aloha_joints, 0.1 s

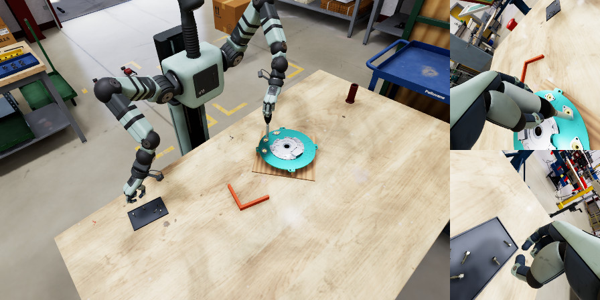R joints 158 51 -11 115 65 11 37, 336 -550 72, 0 0 -100, -2 -100 0, 3, tips 14 28 90, 15 51 92, 5 36 62, -9 34 56. L joints 159 19 14 120 -13 -21 -56, 441 88 204, 3 -3 -100, -43 90 -4, 29, tips 13 -17 105, 20 -59 106, 5 -59 106, -8 -35 49. Torso joints 630. Base. Camera 1077 -656 983, -55 42 -72, 66 75 -7
[2.772, 0.332, 0.240, 2.102, -0.219, -0.365, -0.972, 0.36, 0.013, -0.017, 0.105, 0.020, -0.059, 0.106, 0.005, -0.059, 0.106, -0.008, -0.035, 0.049, 2.755, 0.894, -0.186, 2.001, 1.127, 0.191, 0.645, 0.04, 0.014, 0.028, 0.090, 0.015, 0.051, 0.092, 0.005, 0.036, 0.062, -0.009, 0.034, 0.056, 0.630, 0.000, 0.000, 0.000]

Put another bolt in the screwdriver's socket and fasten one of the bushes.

[2.777, 0.330, 0.241, 2.104, -0.218, -0.366, -0.969, 0.17, 0.014, -0.025, 0.104, 0.020, -0.054, 0.105, 0.005, -0.057, 0.105, -0.008, -0.035, 0.049, 2.755, 0.895, -0.187, 2.001, 1.127, 0.192, 0.645, 0.04, 0.014, 0.028, 0.090, 0.014, 0.051, 0.092, 0.005, 0.036, 0.063, -0.009, 0.034, 0.056, 0.630, 0.000, 0.000, 0.000]
